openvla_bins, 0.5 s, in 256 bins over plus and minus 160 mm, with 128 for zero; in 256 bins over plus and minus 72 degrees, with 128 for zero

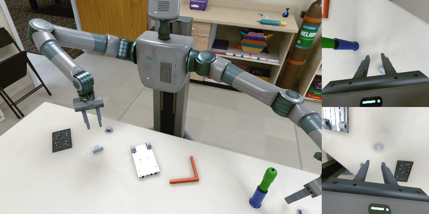R -333 90 1101, -1 78 63, -95 19 -24, 46. L 529 365 881, -33 63 70, 87 -10 49, 44. Base. Camera 889, 1 -78 -63

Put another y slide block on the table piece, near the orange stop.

128 128 128 128 128 128 92 148 135 103 110 172 139 87 128 128 128
